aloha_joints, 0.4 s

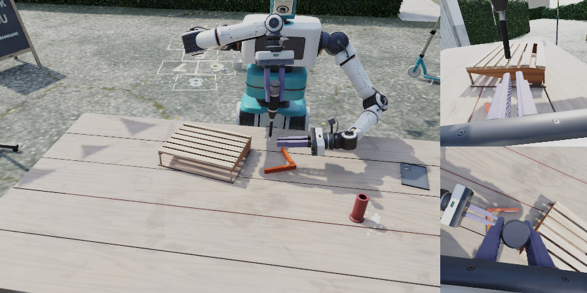R joints 102 17 -74 105 -93 100 -108, 444 -5 294, 34 8 -94, 25 -97 0, 36. L joints 26 40 -42 90 -50 58 -89, 434 34 101, 0 -99 -13, -100 -1 2, 10. Torso joints 316. Base. Camera 1634 -20 875, -82 -13 -56, -15 99 0
[0.449, 0.701, -0.730, 1.578, -0.875, 1.020, -1.545, 0.08, 1.787, 0.303, -1.291, 1.826, -1.629, 1.750, -1.881, 0.28, 0.316, 0.000, 0.000, 0.000]

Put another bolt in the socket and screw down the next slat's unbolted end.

[0.488, 0.955, -0.766, 1.685, -0.869, 1.003, -1.132, 0.08, 1.774, 0.465, -1.300, 1.792, -1.657, 1.765, -1.938, 0.16, 0.316, 0.000, 0.000, 0.000]
